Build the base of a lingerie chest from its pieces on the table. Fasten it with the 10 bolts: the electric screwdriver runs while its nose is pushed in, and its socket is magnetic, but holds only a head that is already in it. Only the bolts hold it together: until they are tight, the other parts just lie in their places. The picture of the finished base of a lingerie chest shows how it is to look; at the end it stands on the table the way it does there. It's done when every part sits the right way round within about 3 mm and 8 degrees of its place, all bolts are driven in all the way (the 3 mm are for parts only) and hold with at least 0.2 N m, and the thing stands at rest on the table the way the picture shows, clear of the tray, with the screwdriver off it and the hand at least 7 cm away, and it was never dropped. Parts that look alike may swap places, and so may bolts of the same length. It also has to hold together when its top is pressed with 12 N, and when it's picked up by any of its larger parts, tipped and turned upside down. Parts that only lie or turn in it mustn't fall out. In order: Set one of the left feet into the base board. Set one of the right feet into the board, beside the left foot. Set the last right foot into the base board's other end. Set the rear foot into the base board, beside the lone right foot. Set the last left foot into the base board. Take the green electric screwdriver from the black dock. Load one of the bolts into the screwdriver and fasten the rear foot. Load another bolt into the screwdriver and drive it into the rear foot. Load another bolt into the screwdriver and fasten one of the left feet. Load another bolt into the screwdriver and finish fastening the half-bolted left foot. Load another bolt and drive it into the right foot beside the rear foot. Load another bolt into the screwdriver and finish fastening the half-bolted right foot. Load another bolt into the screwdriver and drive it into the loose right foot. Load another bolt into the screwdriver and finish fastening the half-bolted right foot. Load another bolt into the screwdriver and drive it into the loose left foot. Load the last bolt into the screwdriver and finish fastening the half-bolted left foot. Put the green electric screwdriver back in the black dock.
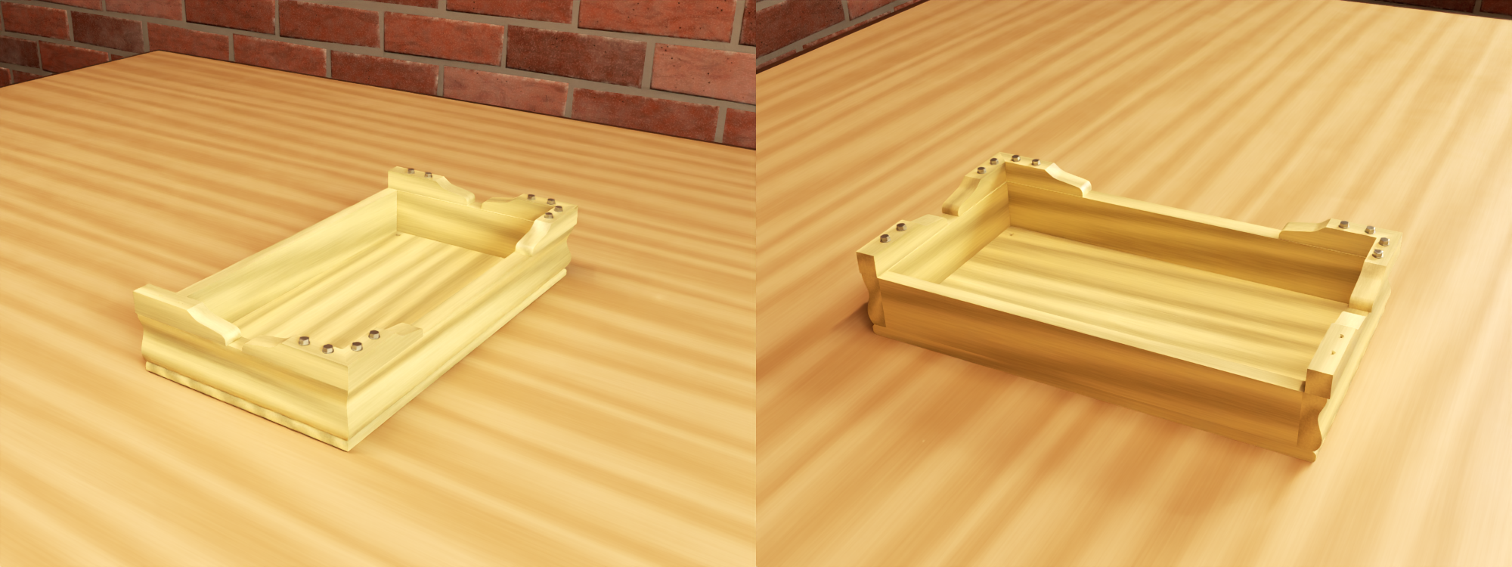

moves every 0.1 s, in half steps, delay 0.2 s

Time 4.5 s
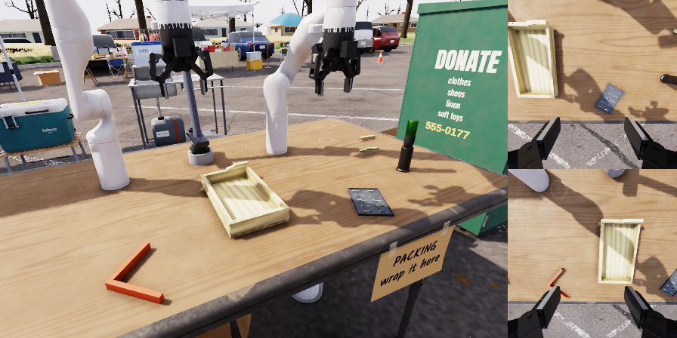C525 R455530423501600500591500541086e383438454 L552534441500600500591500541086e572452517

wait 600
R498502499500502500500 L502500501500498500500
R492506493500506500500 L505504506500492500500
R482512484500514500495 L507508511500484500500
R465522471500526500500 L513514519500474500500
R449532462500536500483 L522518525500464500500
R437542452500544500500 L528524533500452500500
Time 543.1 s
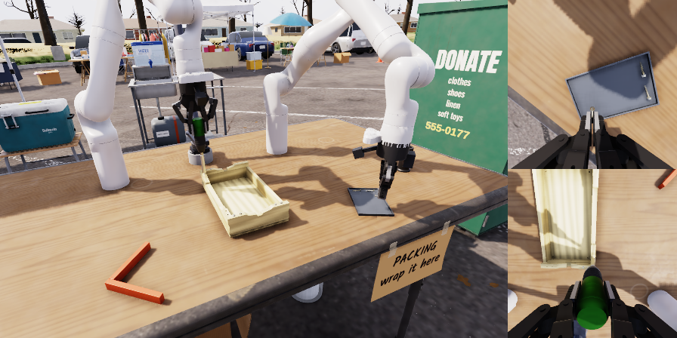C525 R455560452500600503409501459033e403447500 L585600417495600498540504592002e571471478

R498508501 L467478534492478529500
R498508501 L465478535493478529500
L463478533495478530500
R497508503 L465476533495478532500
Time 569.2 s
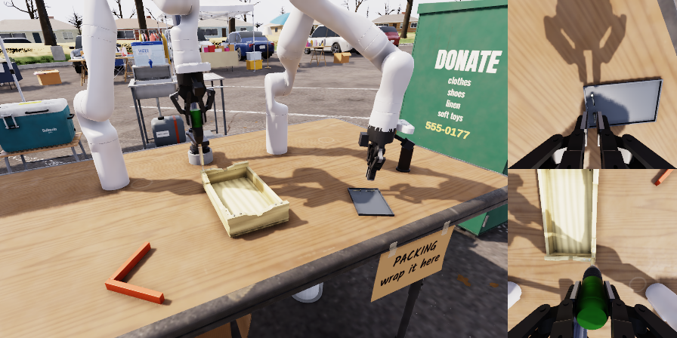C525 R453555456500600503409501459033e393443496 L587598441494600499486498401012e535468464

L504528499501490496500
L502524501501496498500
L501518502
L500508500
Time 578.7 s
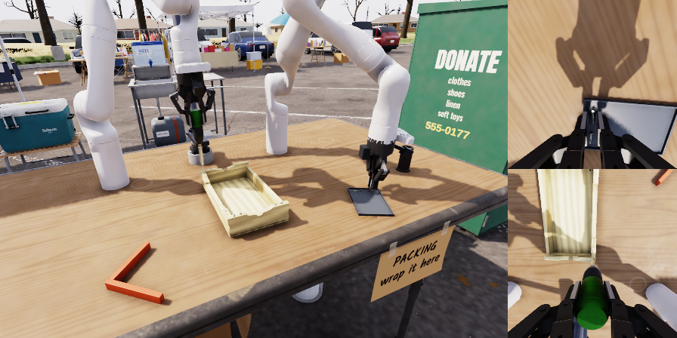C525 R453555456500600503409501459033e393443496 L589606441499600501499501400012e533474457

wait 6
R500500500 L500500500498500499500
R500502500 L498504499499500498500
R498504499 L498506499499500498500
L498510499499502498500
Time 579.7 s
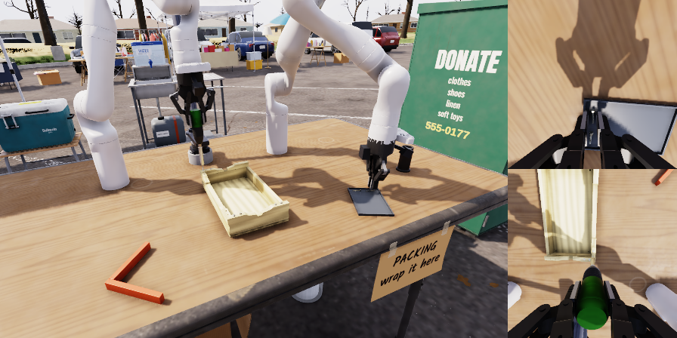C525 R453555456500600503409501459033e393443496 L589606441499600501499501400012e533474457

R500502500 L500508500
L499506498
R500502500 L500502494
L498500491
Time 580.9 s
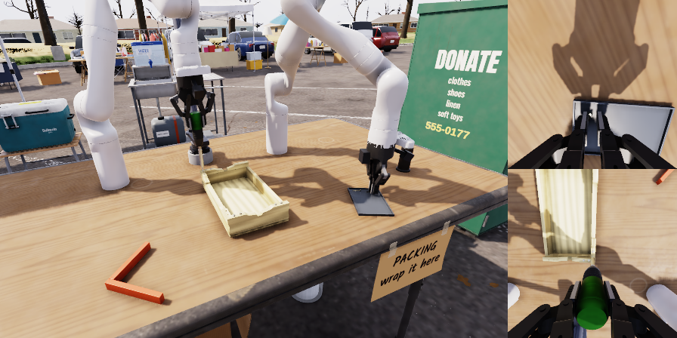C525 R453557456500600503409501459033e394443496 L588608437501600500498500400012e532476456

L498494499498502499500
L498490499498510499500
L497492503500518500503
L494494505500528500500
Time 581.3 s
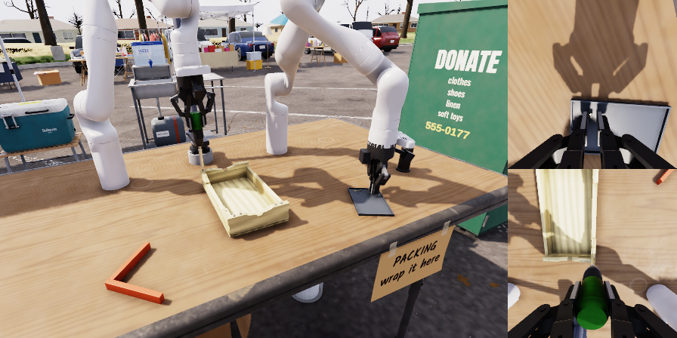C525 R453557456500600503409501459033e394443496 L588607436501600500498500400012e531475456

L493498508500534500500
L491496508500536500497
L491496508500534500494e499488510
L494498507500526500500
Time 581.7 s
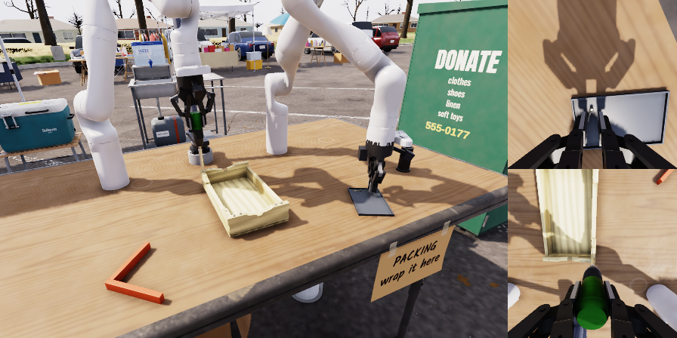C525 R453557456500600503409501459033e394443496 L587606437501600499479499402015e532472458

L495500503500518500500
hold
hold
hold
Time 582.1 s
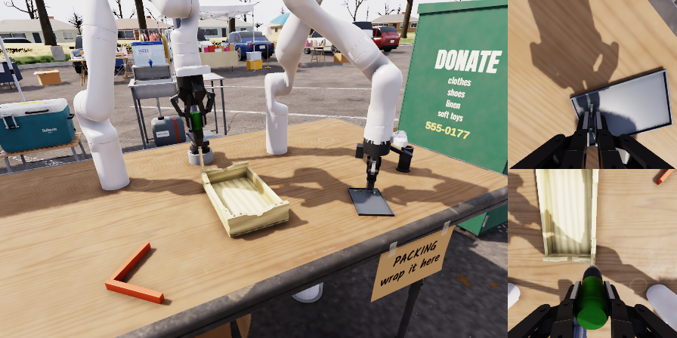C525 R453557456500600503409501459033e394443496 L585606438501600499461500408008e533471460

hold
hold
hold
hold
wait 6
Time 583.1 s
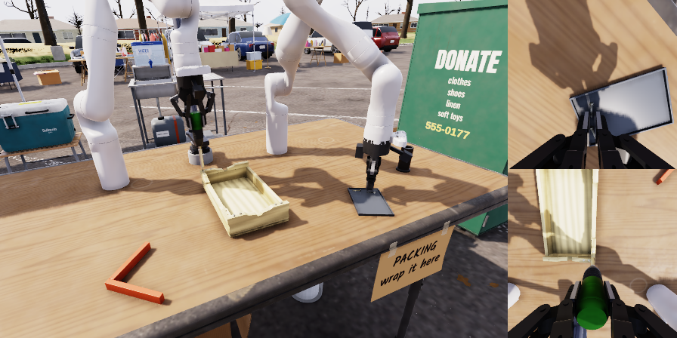C525 R453557456500600503409501459033e394443496 L585606438501600499459500409008e533470460

hold
hold
hold
hold
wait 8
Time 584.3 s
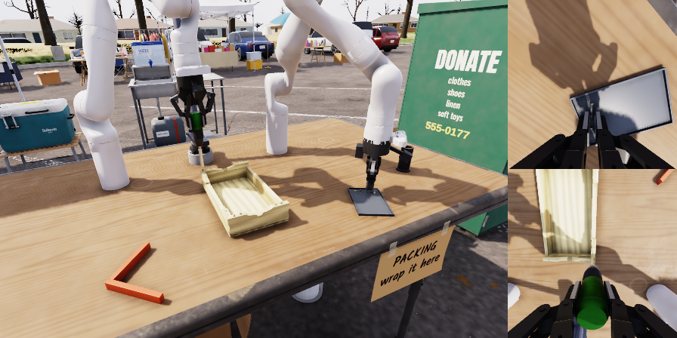C525 R453557456500600503409501459033e394443496 L585606438501600499459500409008e533470460

hold
hold
hold
hold
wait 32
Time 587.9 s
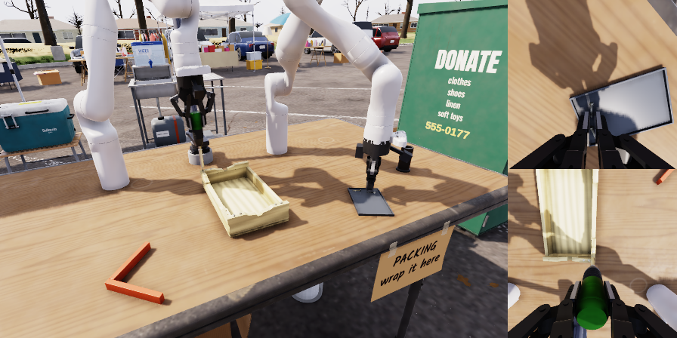C525 R453557456500600503409501459033e394443496 L585606438501600499459500409008e533470460

hold
hold
hold
hold
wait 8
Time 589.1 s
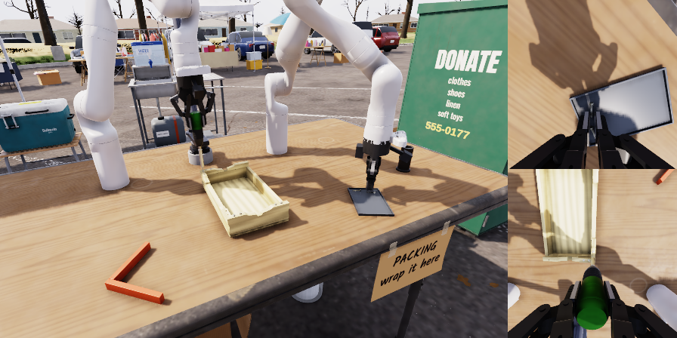C525 R453557456500600503409501459033e394443496 L585606438501600499459500409008e533470460

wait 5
R500502500 L500502500
R500506500 L502506501501502498500
R500510500 L502512501502502499500
R500514500 L500514500
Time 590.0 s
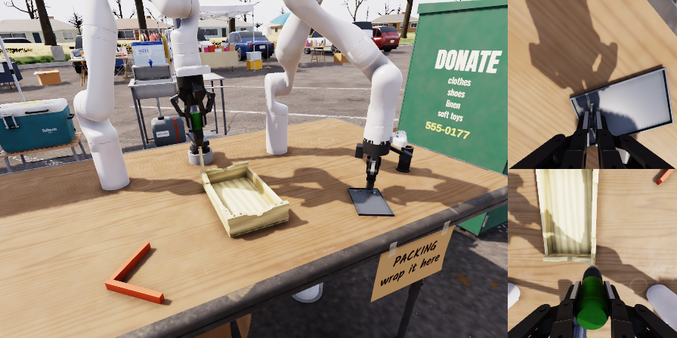C525 R453557456500600503409501459033e394443496 L585606438501600499459499409008e533470460

R499516502 L500512500
R499514502 L502510501
R498510501 L499508502
R498512501
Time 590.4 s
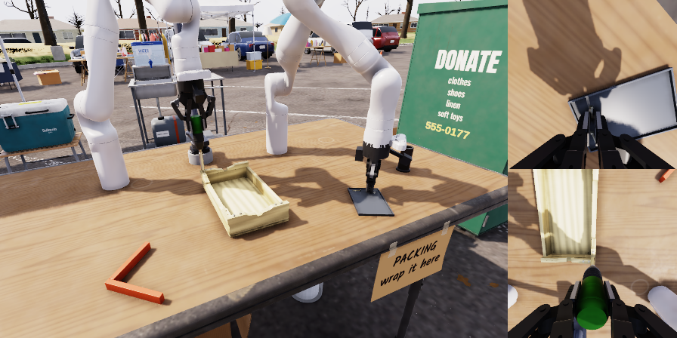C525 R453560456500600503409501459033e396444497 L585608438501600500458501409008e533472459

hold
R498508501499500502500
L498504499500500500495
R496508501
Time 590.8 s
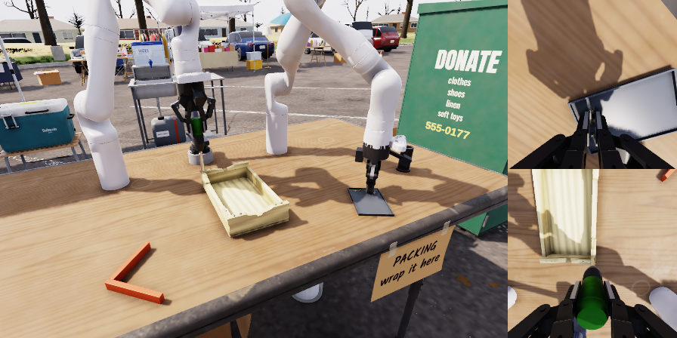C525 R453561456500600503409501459033e397444497 L585609438501600500458501409008e533472459

hold
L499504502
hold
hold
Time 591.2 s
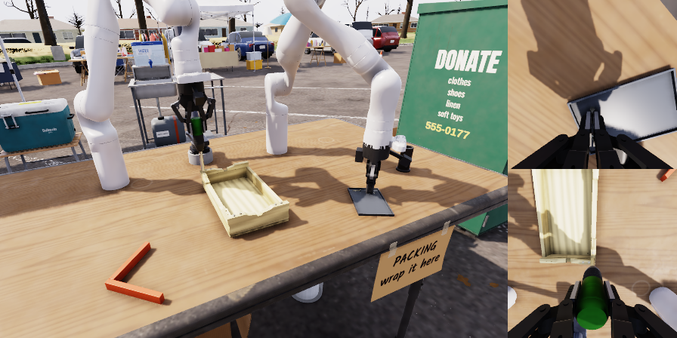C525 R453561456500600503409501459033e397444497 L585609438501600500458500409002e533472459

hold
hold
R498508501
hold
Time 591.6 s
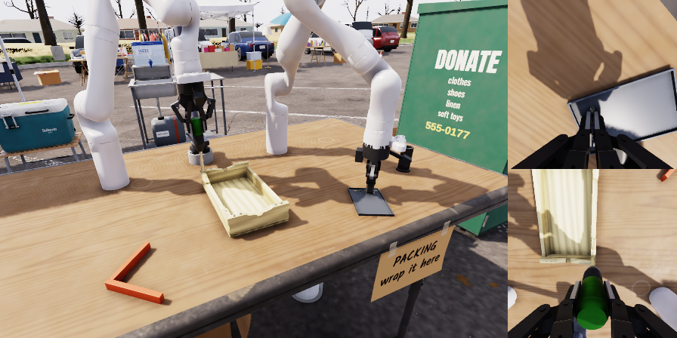C525 R453561456500600503409501459033e397444497 L585609438501600500458500409002e533472459

hold
hold
R496508501
hold
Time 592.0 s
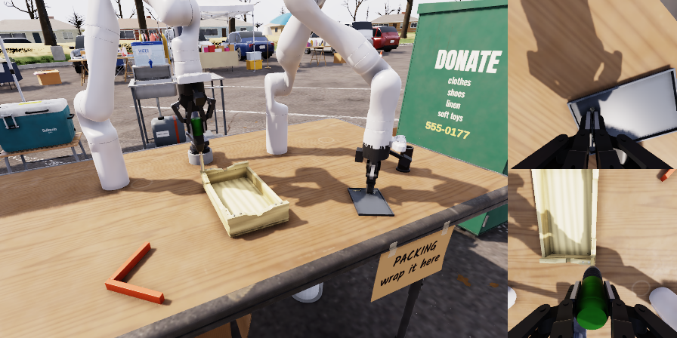C525 R453561456500600502409501459033e397444497 L585609438501600500458500409002e533472459

hold
R498508501
hold
hold
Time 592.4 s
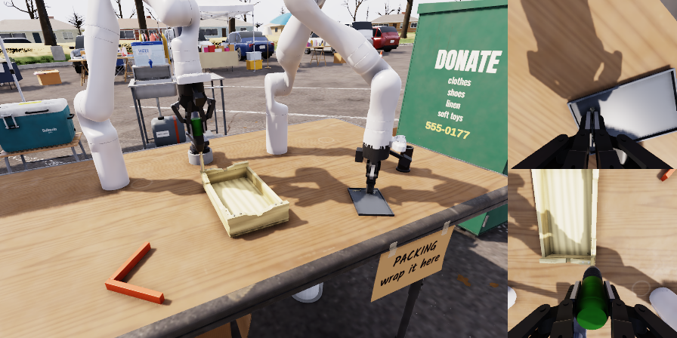C525 R453562456500600503409501459033e397444497 L585609438501600500458500409002e533472459

R496508501
hold
hold
hold
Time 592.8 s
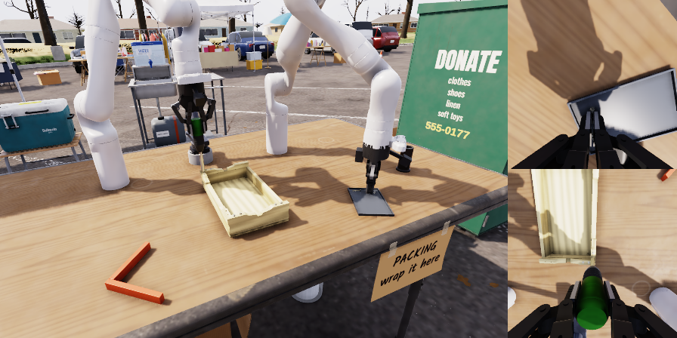C525 R453562456500600503409501459033e397444497 L585609438501600500458500409002e533472459

hold
R496508501
hold
R495508503
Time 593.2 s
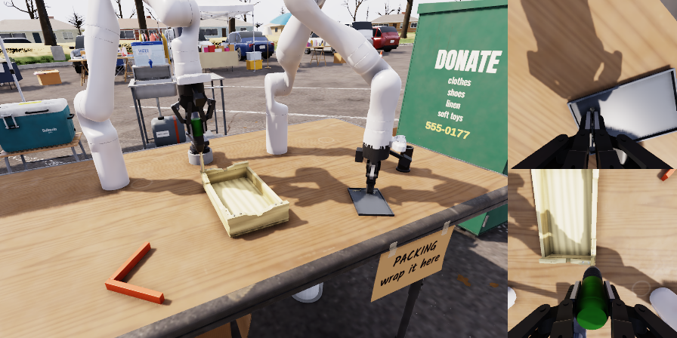C525 R453562456500600503409501459033e397444497 L585609438501600500458500409002e533472459

hold
hold
R496508501
hold
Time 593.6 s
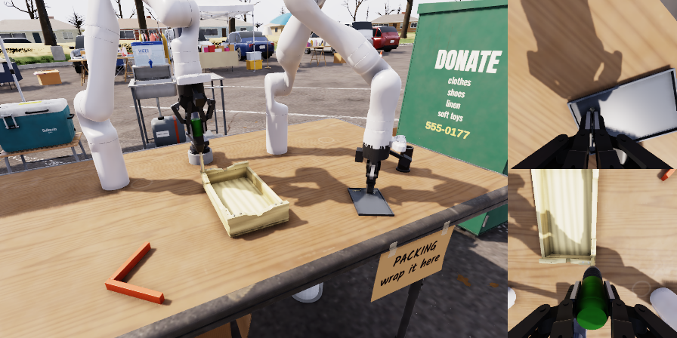C525 R452562456501600502409501459033e397444497 L585609438501600500458500409002e533472459

R498508501
hold
hold
hold
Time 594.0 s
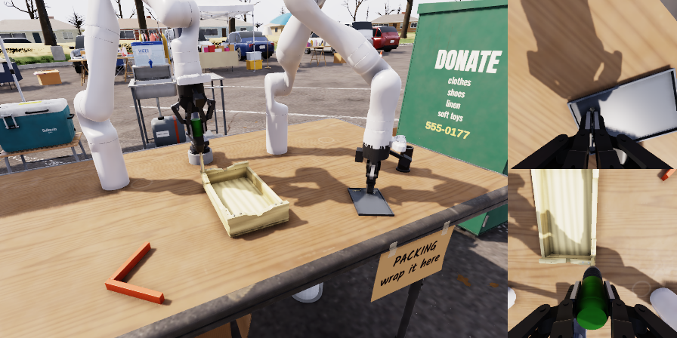C525 R453562456501600503409502459033e397444497 L585609438501600500458500409002e533472459

hold
R495508503
hold
hold
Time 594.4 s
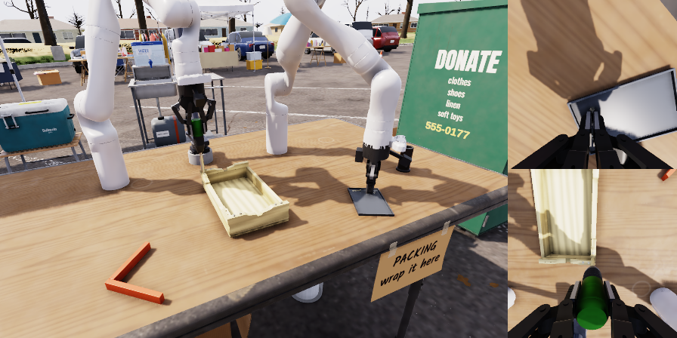C525 R453562456500600502409501459033e397444497 L585609438501600500458500409002e533472459

R496508501
hold
hold
hold
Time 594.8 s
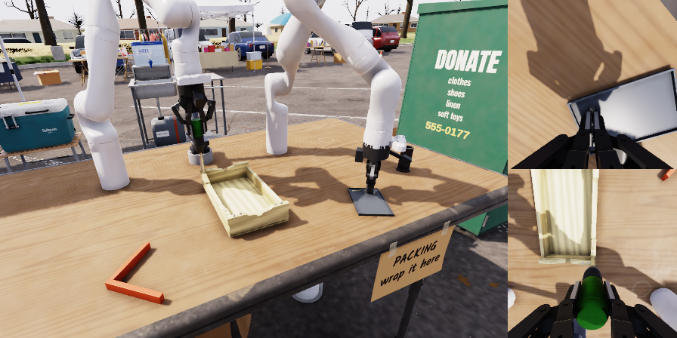C525 R453562456501600502409501459033e397444497 L585609438501600500458500409002e533472459

R496508501
hold
hold
hold
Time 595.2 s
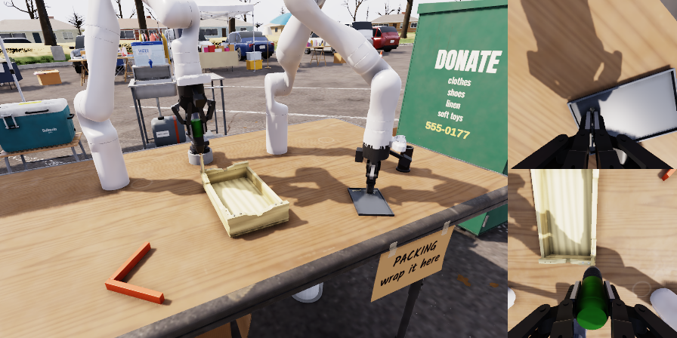C525 R452563456501600502409502459033e397444497 L585609438501600500458500409002e533472459

R497510503
R496508501
hold
hold
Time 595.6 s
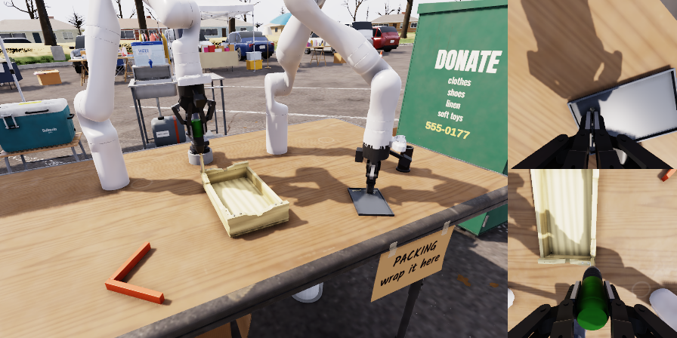C525 R452563456500600502409501459033e398444497 L585609438501600500458500409002e533472459

hold
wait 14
L499498502
L499492502
L498480499500502500500
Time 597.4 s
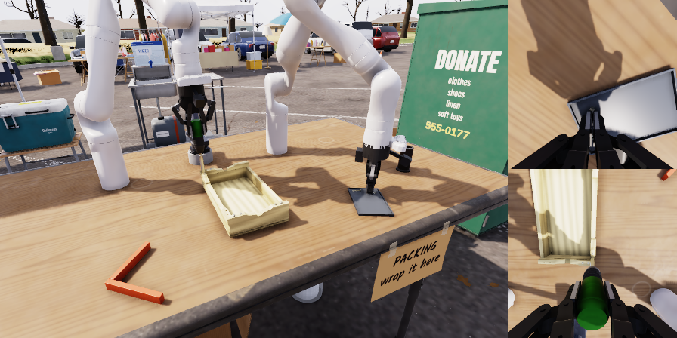C525 R452563456500600502409501459033e398444497 L585609438501600500458500409002e533472459

L498468499499504502500
L495464503499508504500
L493464504498514506500
L486472504497524510500
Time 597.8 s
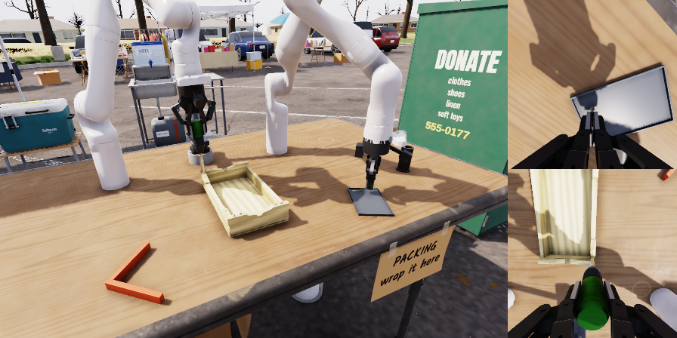C525 R452563456500600502409501459033e398444497 L585605439501600500457500410002e532470461

L484478504494530513500
R497506503 L481484507492532514500
R498504501 L481486507489534516500
R496500499502500501500 L479488506489534516500
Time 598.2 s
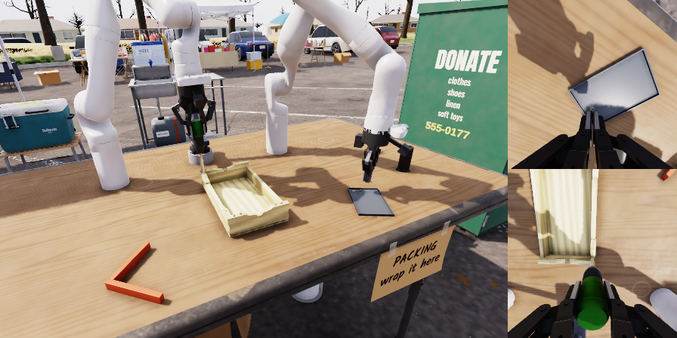C525 R452563456500600502409501459033e398444497 L582598440493600497441494419002e536465466

R496498493507500498500 L479486506490534514500
R494498486512500495500 L479484506488534513500
R491500481517500492500 L481486509487534515500
R488502478520500489500 L481486507485532514500
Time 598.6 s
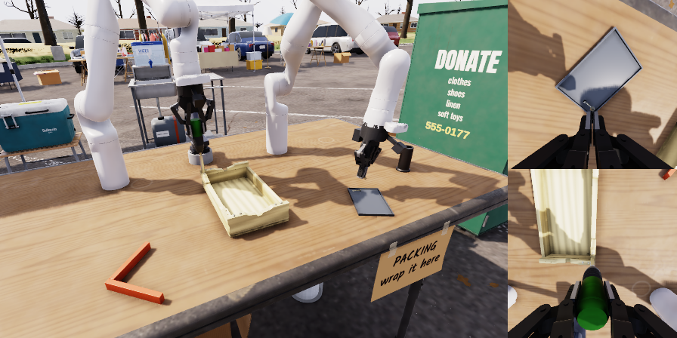C525 R452562455501600506409503459033e397444495 L577595441482598492424481438002e543461473

R485504473522500488500 L479488506486532513500e529494521
R485506473524500488500 L481486507484532512500
R484508470524500488500 L481486509482532511500
R485510473524500488500 L481484507480532511500
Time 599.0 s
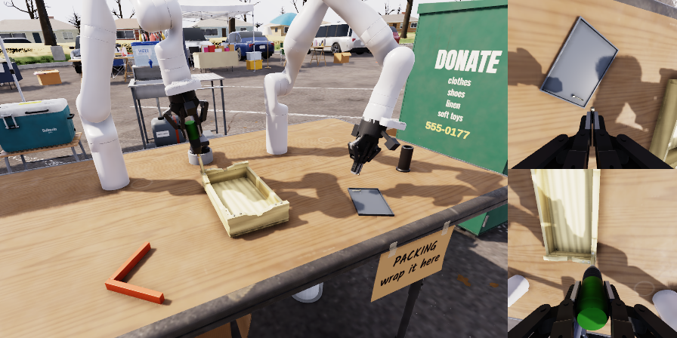C525 R450562450508597521410516460033e399442485 L573592443471595488414469461002e550459479

R486510471524502488500 L478484504480532511500
R487510473520502489500 L479486506480532511500
R488508476517500491500 L481486507480532511500
R490500476515500492500 L481486507480530511500
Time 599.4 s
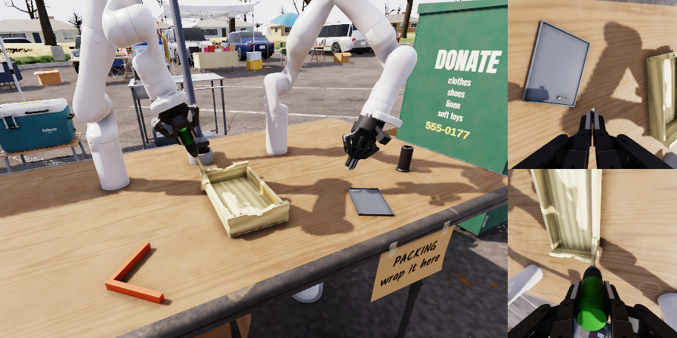C525 R447564444516591539412531465033e409444473 L569589444461590483410459487002e556458485

R492490479510500495500 L479486506478530510500
R501480482504498495500 L479488508476530510500e525504516
R516472488497494495500 L479486508476528510500
R540466493492488491500e491494518 L479486506475528507500
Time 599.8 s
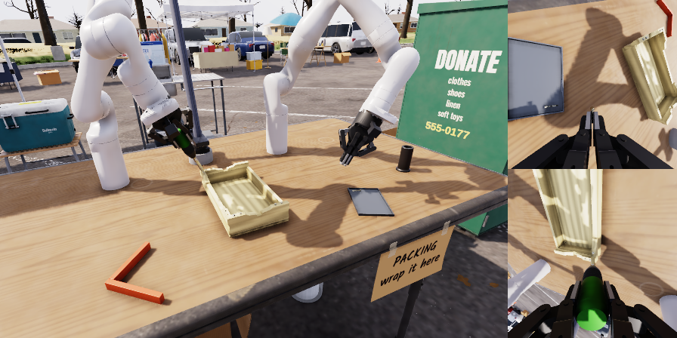C525 R445564439521586547414539468033e416447463 L564586446451585479413453515002e562458489

R561464497487482488500 L481486507475528507500
R581462501484478485500 L481486507475526507500
R593462502482476482500 L481486507472526509500
R598464506483474480500e506502523 L479484506471526508500
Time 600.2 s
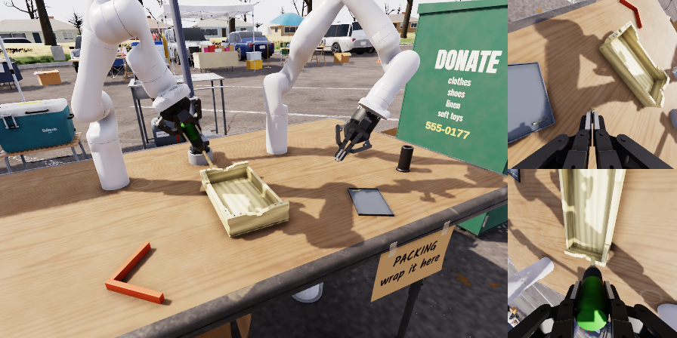C525 R455557438523587543420542457033e414446465 L560583447442578475421454541002e567458493

R599464504481472480500 L479484506471524506500
R597466504480472482500 L479484506471524506500
R599464504480474482500 L481486507471524506500
R598464506480474484500 L481486507469522506500
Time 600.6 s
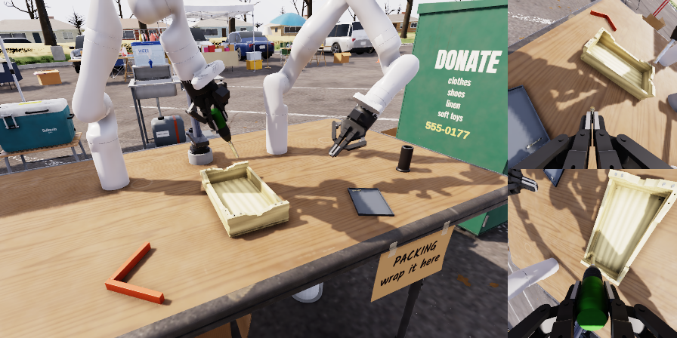C525 R475549439526589536437544436033e414446470 L556580449434570471433462564002e572459498

R600464507480472484500e531516515 L479486506469522506500
R601466505480472484500 L481486507467520505500
R599464504479472486500 L481486509467520505500
R599462504479474486500 L483486508469518506500
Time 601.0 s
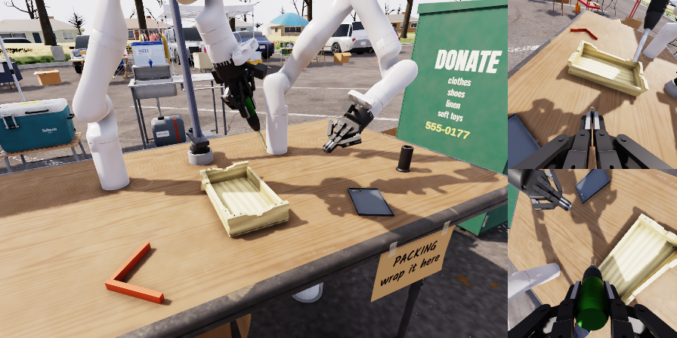C525 R496542441530591529457540419033e419449473 L552577450427561468446477581002e578461502

R596466505479474486500 L484488506474516505500
R586474505481476486500e541528504 L488492505480510503500
R574484503484480489500 L491494503487506502500
R557498504490486493500
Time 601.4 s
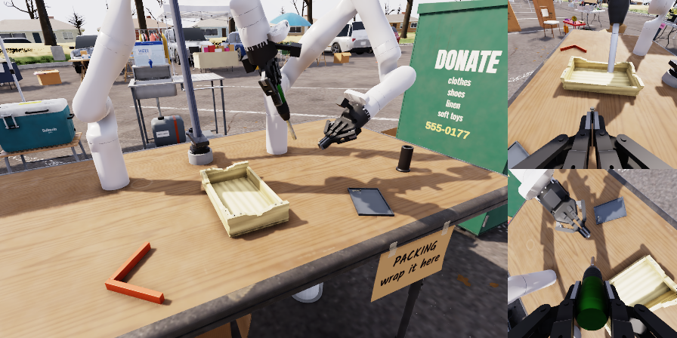C525 R517535442533592521478530407033e428454473 L549574452421551466457494590002e584464506

R541506504493492494500
R522512502
R512512501
R504508501500500500500
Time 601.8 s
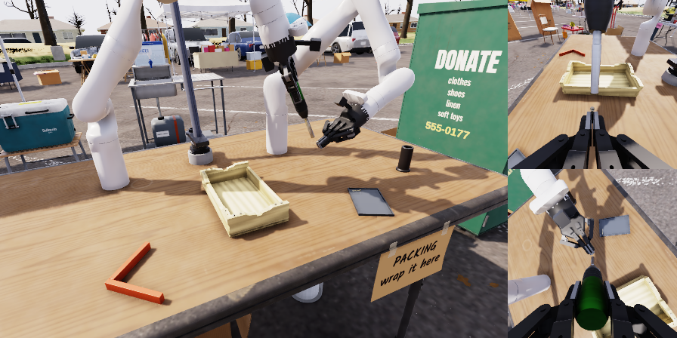C525 R528536443536592518488524404033e435459474 L548574452421549465458498591002e585465507

R502504501
L500498500
R500500500
hold
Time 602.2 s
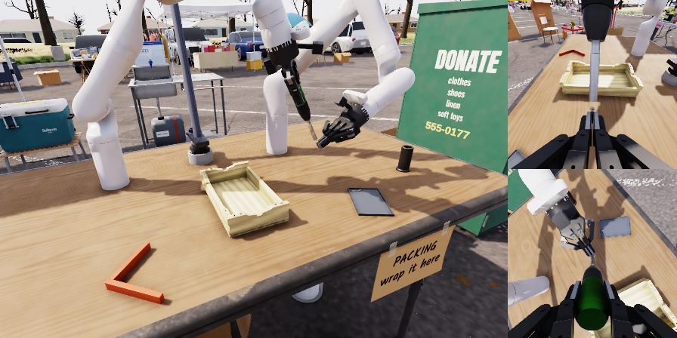C525 R529537444536592518488524404033e436460474 L548574452421550465458497591002e585465507

hold
hold
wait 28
R504500501
R508504502
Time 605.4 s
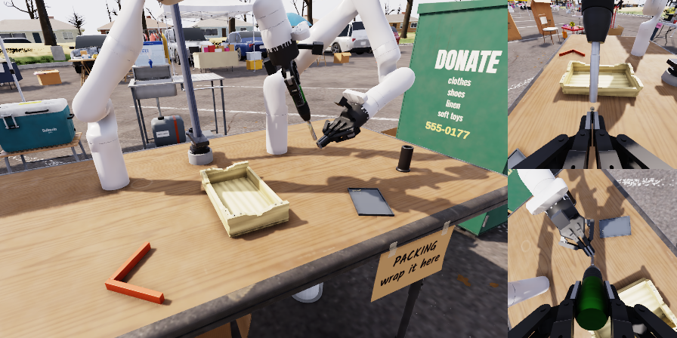C525 R529538444536592518488524404033e436460474 L548573452421550465458497591002e585465507

R510506503
hold
R502500501
hold
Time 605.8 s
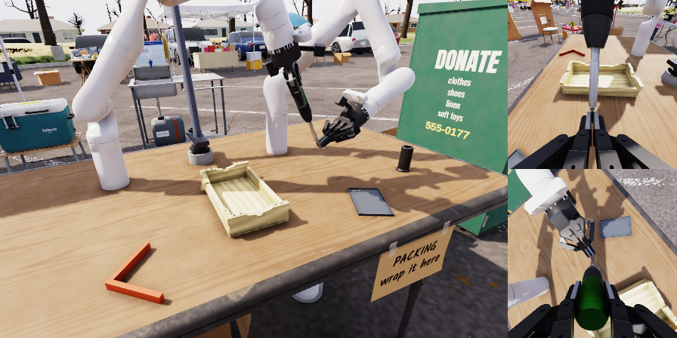C525 R530539444536592518488524404033e437461474 L548573452421550465458497591002e585465507

R502502501
R502502501
hold
R500500500
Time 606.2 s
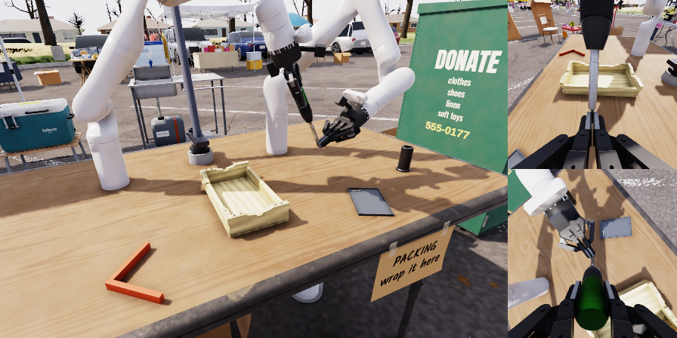C525 R530539444536592518488524404033e437461474 L548573452421550465458497591002e585465507

R500500500504508501500
R500498500508518502500
R500500500510522503500
R500498500509524505500
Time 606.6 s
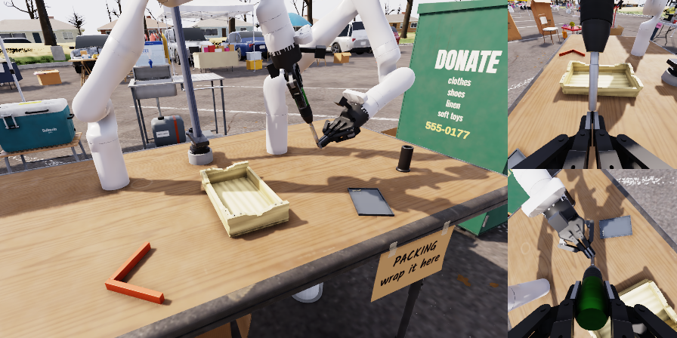C525 R531540444536592518484525405033e438462474 L548573452421550465458498591002e585465507

R500498500511526505500
R500498500513530506500
R500500500513532504500
R500500500513532504500e505504510
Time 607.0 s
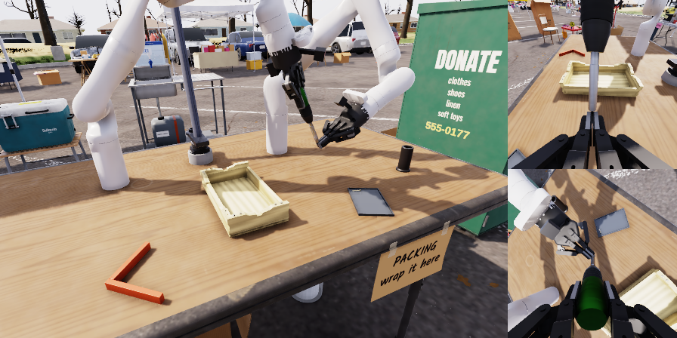C525 R531539444536591519466532412033e438462475 L548573452421550465458497591002e585465507

R500498500515532506500
R500498500515532506500
R500498500513532506500 L500500500
R498500499513532504500
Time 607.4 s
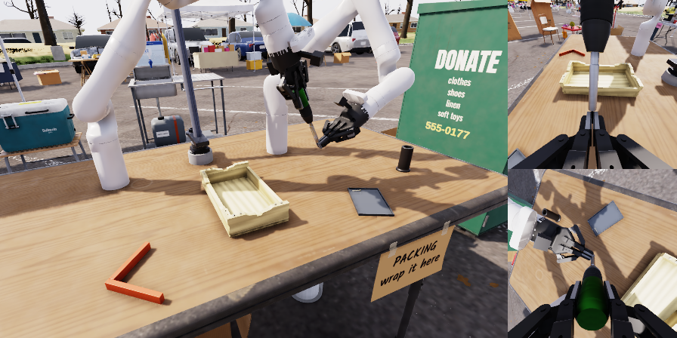C525 R531539444537591520447538424033e439463476 L548574452421550465458497591002e585465507

R498500499513532506500
R498498499513532506500
R500498500513530506500
R501498498513530506500
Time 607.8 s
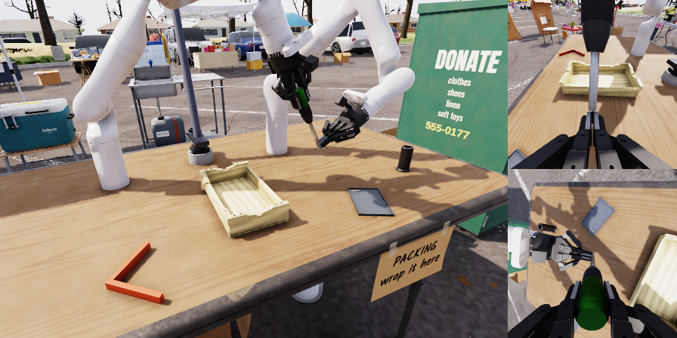C525 R531539444538590520428542446033e438462477 L548574452420549465458497591002e585465507

R501498498509520505500
R500498500504508501500
hold
hold
